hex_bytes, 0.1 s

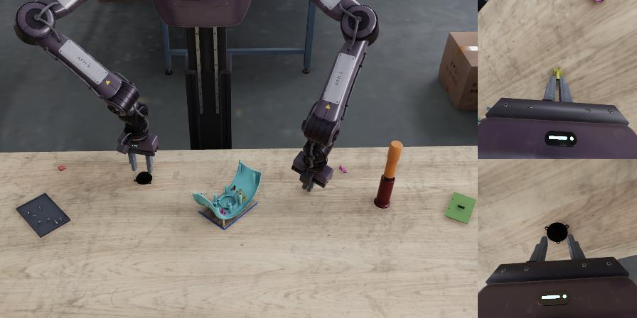R -297 1128 1241, 1 100 -1, -97 1 23, 40. L 209 1151 1182, -3 97 26, 82 17 -55, 7. Base. Camera 1176, 0 66 75, 100 0 0

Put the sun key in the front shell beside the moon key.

800800800800800800A33800800800800800800FFF800800800
